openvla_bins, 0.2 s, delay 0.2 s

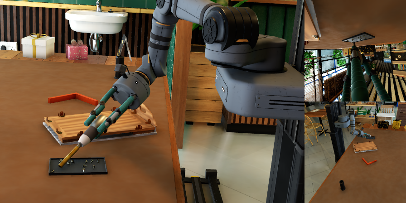R -155 72 1320, -55 62 -56, 76 65 -2, 37. Base. Camera 528, 6 -96 -28

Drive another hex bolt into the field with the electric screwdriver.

126 130 125 114 144 112 39 128 128 128
